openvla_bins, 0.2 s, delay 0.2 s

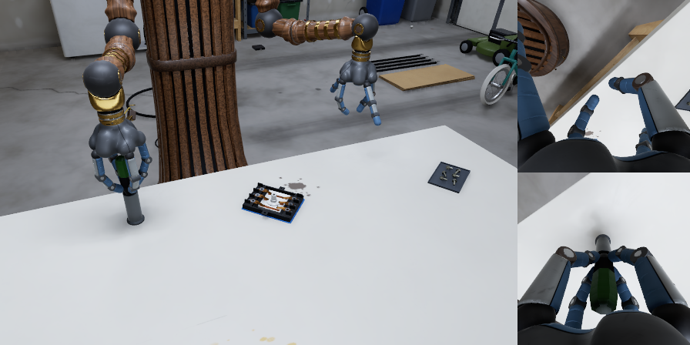R -343 28 1069, 2 84 54, 64 40 -65, 27, tips 0 -23 178, 24 0 178, 0 23 178, -23 0 179. L 335 -225 1451, -1 83 55, 93 -20 31, 33, tips 0 26 179, 146 0 157, 0 -26 179, -144 0 159. Base. Camera 745, 1 -83 -56

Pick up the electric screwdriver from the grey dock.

128 122 124 128 128 128 16 128 128 128 128 128 128 128 128 128 128 128 128 128 128 128 128 128 128 43 128 128 128 128 128 128 128 128 128 128 128 128 128 128 128
